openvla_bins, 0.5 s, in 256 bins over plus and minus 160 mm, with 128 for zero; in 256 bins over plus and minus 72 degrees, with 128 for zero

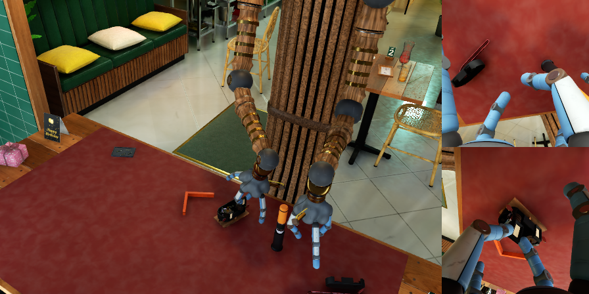R 101 217 1680, -26 61 75, -78 33 -53, 19, tips 0 -18 178, 115 0 177, 0 21 179, -115 0 177. L 308 314 1431, -4 81 58, -100 -2 -4, 36, tips 0 28 179, 146 0 157, 0 -27 179, -146 0 158. Base. Camera 1267, 4 -81 -58

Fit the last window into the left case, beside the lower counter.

127 128 130 127 129 126 6 128 127 129 128 128 128 128 129 128 128 128 128 128 128 128 128 128 128 47 128 128 128 128 128 128 128 128 128 128 128 128 128 128 128
